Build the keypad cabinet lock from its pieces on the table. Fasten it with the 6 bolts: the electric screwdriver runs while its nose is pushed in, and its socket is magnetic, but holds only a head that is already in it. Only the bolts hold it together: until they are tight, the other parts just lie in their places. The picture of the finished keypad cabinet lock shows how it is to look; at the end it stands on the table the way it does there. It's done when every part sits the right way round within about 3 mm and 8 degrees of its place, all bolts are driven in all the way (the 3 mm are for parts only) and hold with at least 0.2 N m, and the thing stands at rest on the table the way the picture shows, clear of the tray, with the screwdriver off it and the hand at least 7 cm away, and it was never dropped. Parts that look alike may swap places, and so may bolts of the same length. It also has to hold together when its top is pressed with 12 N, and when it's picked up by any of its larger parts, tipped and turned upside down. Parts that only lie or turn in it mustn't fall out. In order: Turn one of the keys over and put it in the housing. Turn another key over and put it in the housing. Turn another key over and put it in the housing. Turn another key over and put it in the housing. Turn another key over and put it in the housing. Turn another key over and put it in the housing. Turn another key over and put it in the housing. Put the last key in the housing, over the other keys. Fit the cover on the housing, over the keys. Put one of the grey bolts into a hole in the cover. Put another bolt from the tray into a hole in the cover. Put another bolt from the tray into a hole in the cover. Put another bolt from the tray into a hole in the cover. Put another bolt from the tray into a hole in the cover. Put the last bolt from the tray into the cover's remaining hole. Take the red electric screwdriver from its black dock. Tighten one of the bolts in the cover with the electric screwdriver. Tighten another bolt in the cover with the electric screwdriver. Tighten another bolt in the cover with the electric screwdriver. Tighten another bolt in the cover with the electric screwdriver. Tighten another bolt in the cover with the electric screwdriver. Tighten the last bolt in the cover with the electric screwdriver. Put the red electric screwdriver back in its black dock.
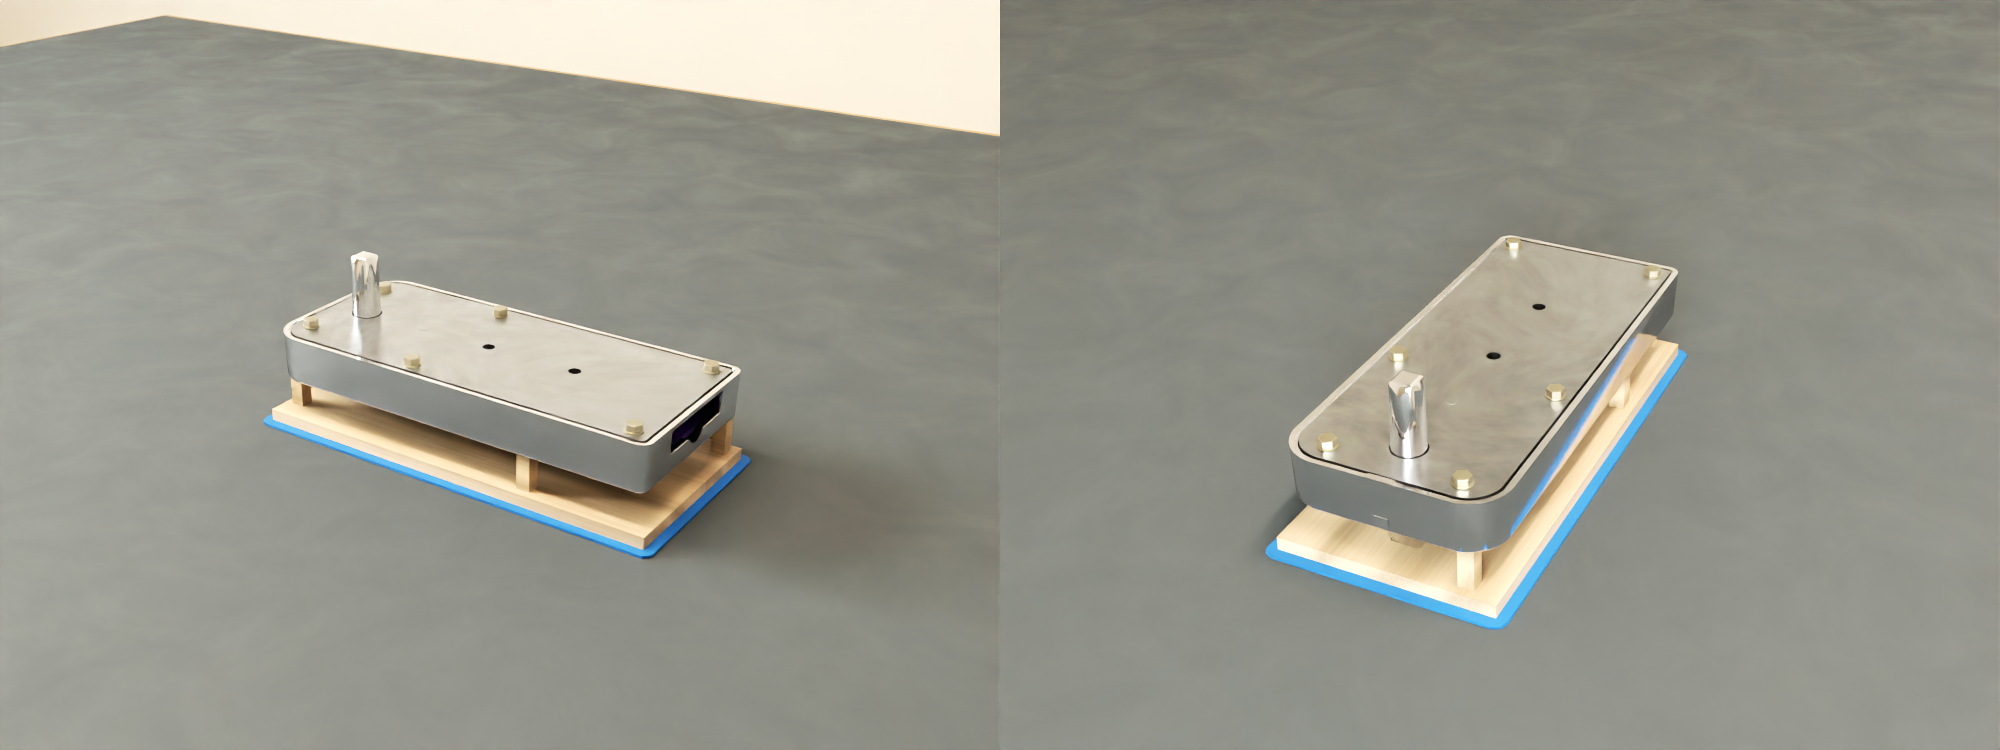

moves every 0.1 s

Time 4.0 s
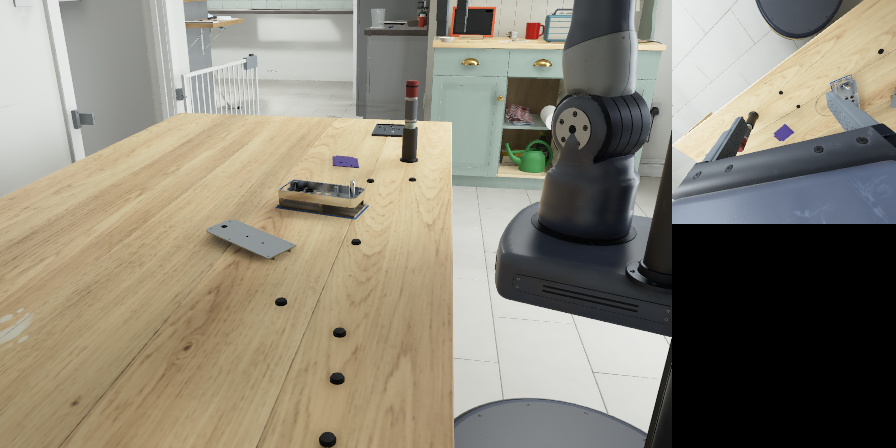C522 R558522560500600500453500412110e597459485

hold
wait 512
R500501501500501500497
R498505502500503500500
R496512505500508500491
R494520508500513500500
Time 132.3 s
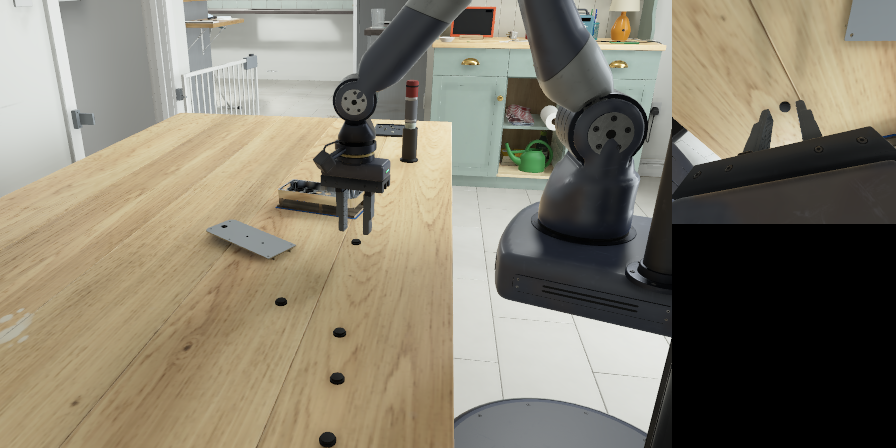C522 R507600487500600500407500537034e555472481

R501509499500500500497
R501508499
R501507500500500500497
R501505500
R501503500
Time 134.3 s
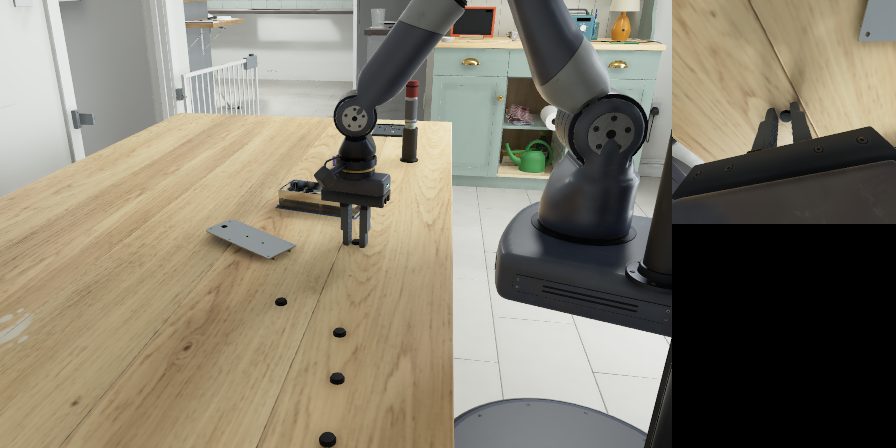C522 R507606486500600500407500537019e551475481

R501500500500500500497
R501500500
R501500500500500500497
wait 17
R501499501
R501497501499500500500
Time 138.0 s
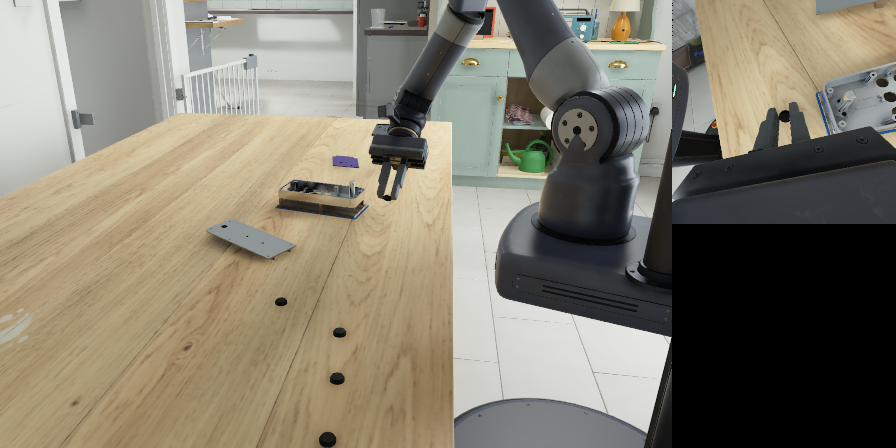C522 R524596521472564428407500536017e565484526

R511509521485500505500
R509511516489500504500
R506512510493500503500
R504511507496499502500
R503508506
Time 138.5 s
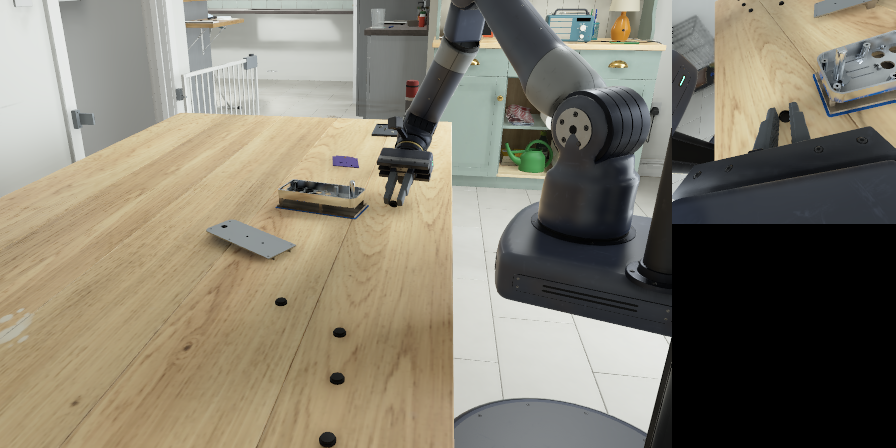C522 R528602528469550419406500535017e566497540

R503505506500500500500
R503503506
R503502507
R504502508
R504502509
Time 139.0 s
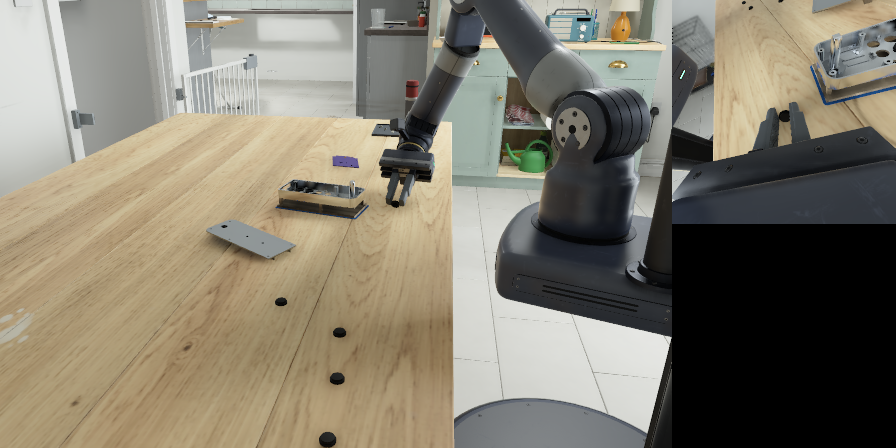C522 R529603532469550419407500535017e567500543

R504503509
R504503508501500500508
R503502506
R502502505
R502501504
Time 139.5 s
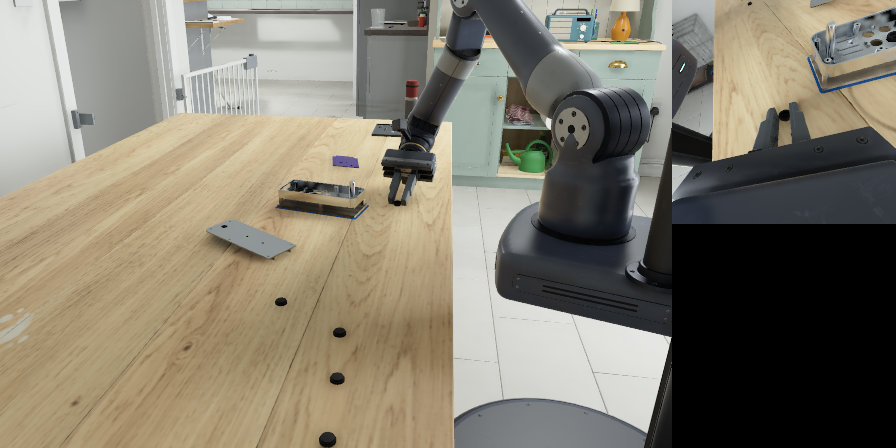C522 R531604536469550419406500535017e568502545

R502500503500500500514
R501500501500500500510
hold
hold
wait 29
R501500499501500499500
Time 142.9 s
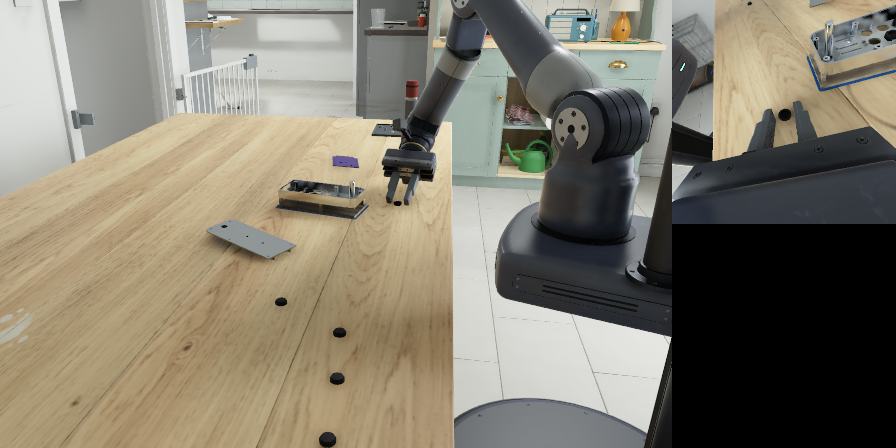C522 R531604536469550419407500536027e568502545

R501499499504500498500
R501498499507500497500
R500498499511501496500
R500499499515501494500
R500499499517501493500
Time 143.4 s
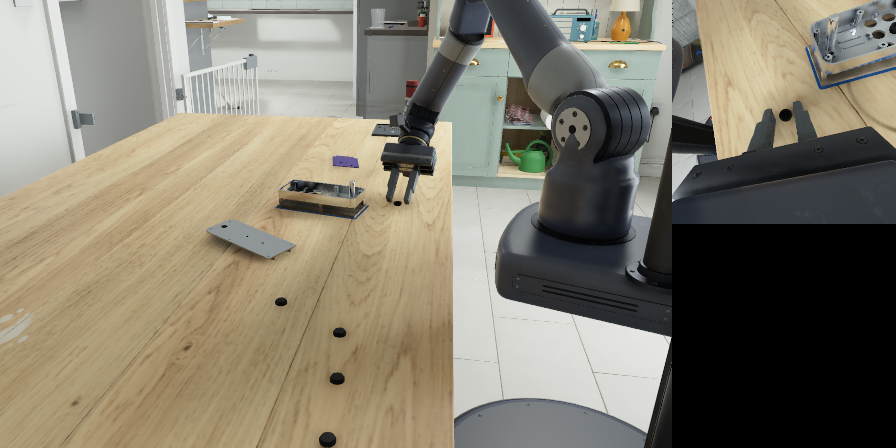C522 R531604536473567431407500537027e568494539

R500499500517501494500
R500500500516501494500
R500500500516502493500
R500500499517502493500
R501501499516501493500
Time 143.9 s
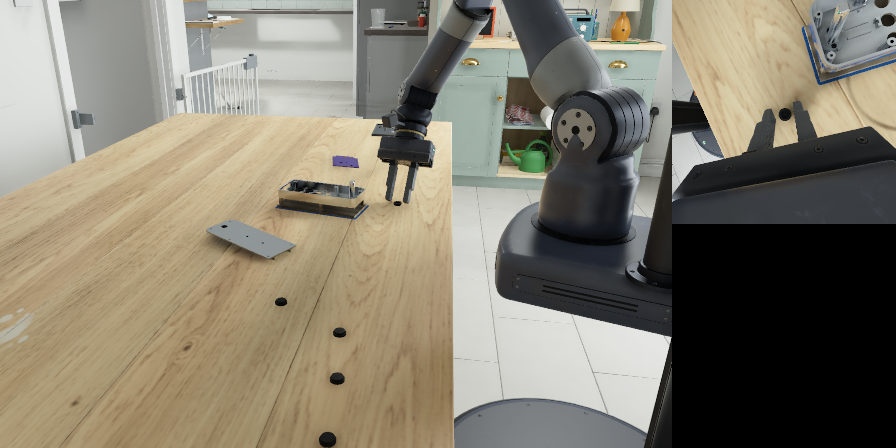C522 R531604536481587456408500539027e568482526

R501501500516501493500
R500501500516502493500
R500500500516502492500
R500500500516501492500
R501500500516501493500
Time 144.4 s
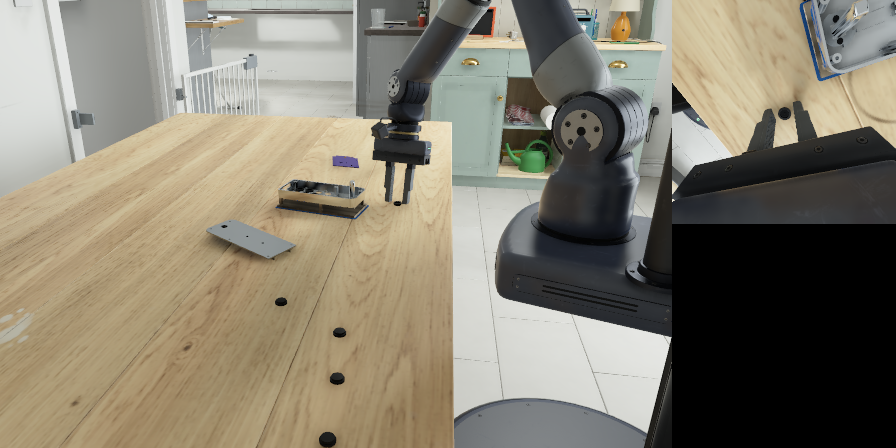C522 R531605536493598484409500542027e566476514

R501501500515502493500
R500500500512501494500
R500500500508501496503
R501500499504501498500
R501501500502500500497
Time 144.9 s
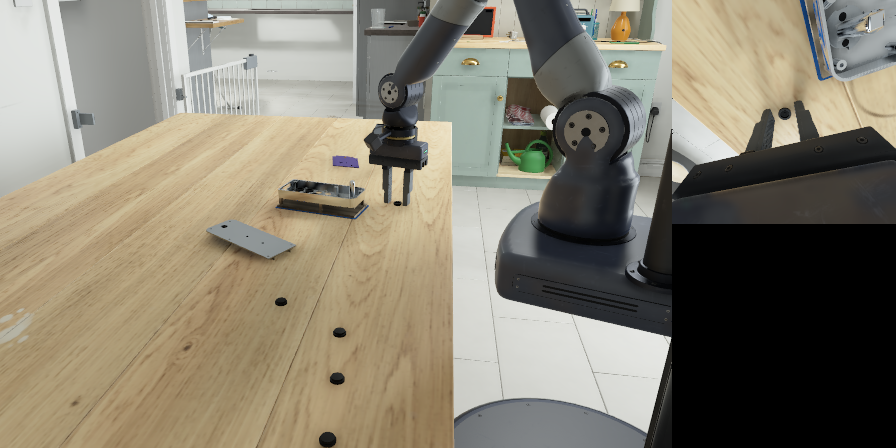C522 R531605536500600500410500544029e564474508

R501501500
R501501500
hold
R500500500499500500497
hold
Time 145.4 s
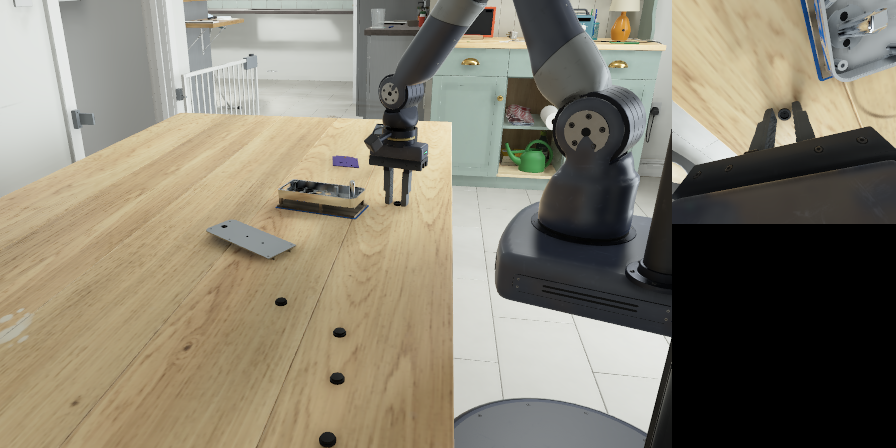C522 R531605536500600500410500543024e564474508

R501500500500500500497
hold
R500500499500500500497
hold
R501500500500500500497
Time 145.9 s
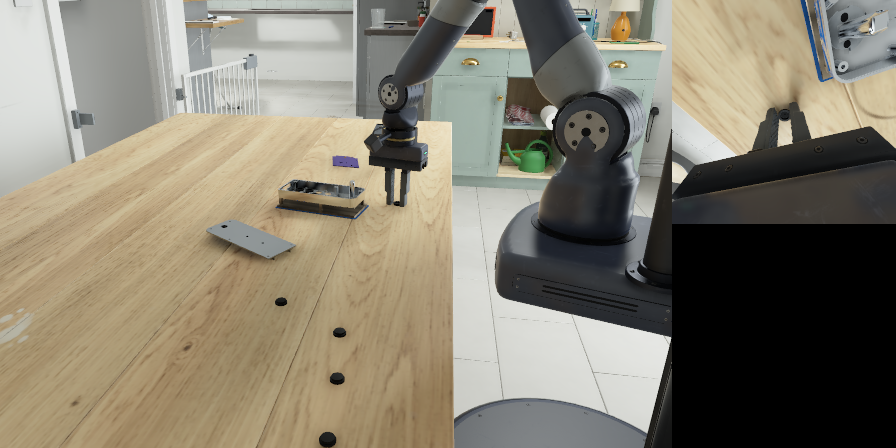C522 R531606536500600500410500543017e564474508

hold
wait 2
R500499500
R500497500
R499494500
R495489501
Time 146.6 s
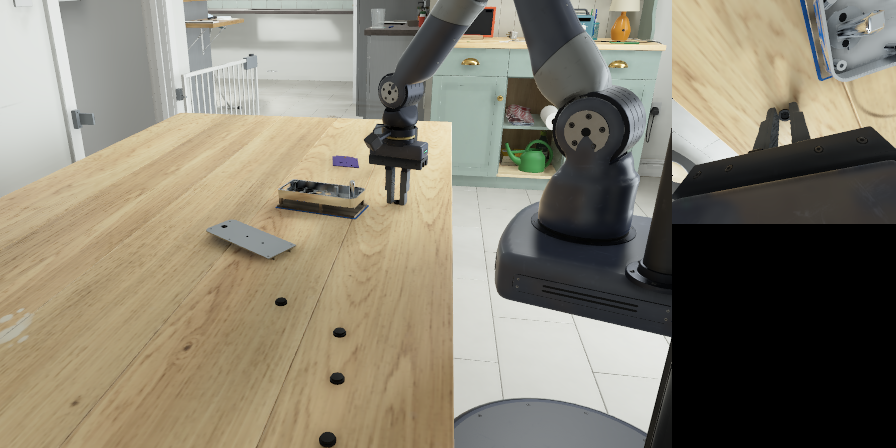C522 R530604536500600500410500543017e564474508

R490483501500501500500
R483478502
R476475503500502500500
R469478504500502500500
R463482504500502500500
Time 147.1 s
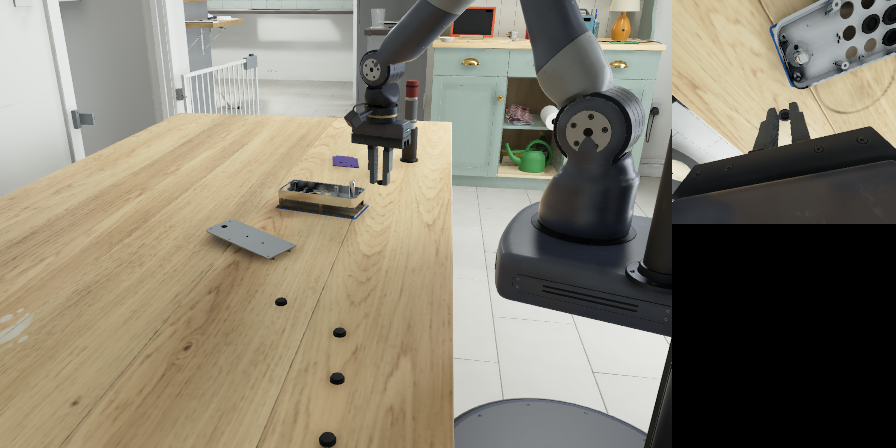C522 R520593537500600500411500546017e565472504

R458490504500502500500
R456496505500503500500
R456501505
R460505504500502501500
R467508503500502501500
